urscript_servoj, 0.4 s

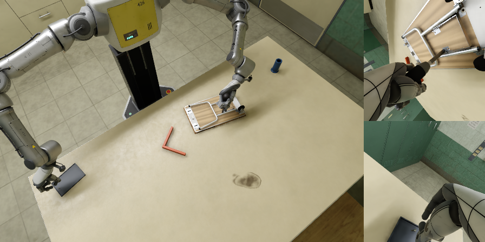R joints 34 91 -76 84 -134 49 -62, 431 -727 815, 9 -4 -100, 17 -98 5, 0, tips 18 40 122, 19 62 124, 7 47 80, -11 43 71. L joints 25 59 -42 111 94 -35 -143, 624 200 895, 82 -48 -30, 57 68 46, 0, tips 25 -81 121, 25 -85 104, 6 -57 90, -13 -45 81. Torso joints 774. Base. Camera 1005 -299 1894, -42 23 -88, 56 83 -5
servoj([0.6013, 1.5930, -1.3247, 1.4741, -2.3458, 0.8492, -1.0884]) # right
rq_move(255) # right
set_thumb([0.018, 0.040, 0.122]) # right
set_index([0.019, 0.062, 0.124]) # right
set_middle([0.007, 0.047, 0.080]) # right
set_ring([-0.011, 0.043, 0.071]) # right
servoj([0.4445, 1.0290, -0.7246, 1.9422, 1.6333, -0.6164, -2.4875]) # left
rq_move(255) # left
set_thumb([0.025, -0.081, 0.121]) # left
set_index([0.025, -0.085, 0.104]) # left
set_middle([0.006, -0.057, 0.090]) # left
set_ring([-0.013, -0.045, 0.081]) # left
set_torso([0.774])
set_base([0.000, 0.000, 0.0000])

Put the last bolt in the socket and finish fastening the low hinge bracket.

servoj([0.6012, 1.5941, -1.3246, 1.4754, -2.3457, 0.8492, -1.0881]) # right
set_index([0.019, 0.061, 0.123]) # right
set_ring([-0.011, 0.044, 0.071]) # right
servoj([0.4449, 1.0348, -0.7244, 1.9514, 1.6273, -0.6178, -2.4744]) # left
set_thumb([0.028, -0.096, 0.110]) # left
set_index([0.024, -0.079, 0.103]) # left
set_middle([0.005, -0.056, 0.087]) # left
set_ring([-0.013, -0.046, 0.078]) # left
